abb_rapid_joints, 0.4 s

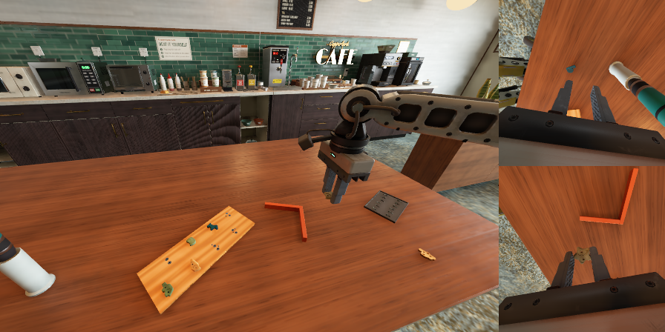R joints 119 65 -109 111 -76 93 -40, 396 -297 180, 0 0 -100, 100 -9 0, 28. L joints 82 82 -64 119 -82 106 -37, 341 360 181, 1 0 -100, 97 26 1, 32. Torso joints 314. Base. Head -14 31. Camera 127 -22 451, 83 -21 -51, -25 -97 0
T_ROB_R: MoveAbsJ [118.8,65.3,-108.9,111.4,-76.4,92.8,-40.3], vmax, fine, tool0;
T_ROB_R: g_MoveTo 27.7;
T_ROB_L: MoveAbsJ [82.0,81.9,-64.2,119.1,-82.3,106.0,-37.3], vmax, fine, tool0;
T_ROB_L: g_MoveTo 32.1;
Set_torso [313.5];
Set_base [0.0,0.0,0.0];
Set_head [-14.4,30.5];

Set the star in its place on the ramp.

T_ROB_R: MoveAbsJ [118.5,65.0,-108.5,111.4,-76.7,92.7,-40.3], vmax, fine, tool0;
T_ROB_R: g_MoveTo 0.0;
T_ROB_L: MoveAbsJ [81.8,82.3,-63.9,119.2,-82.1,106.1,-37.3], vmax, fine, tool0;
Set_base [0.0,0.0,9.4];
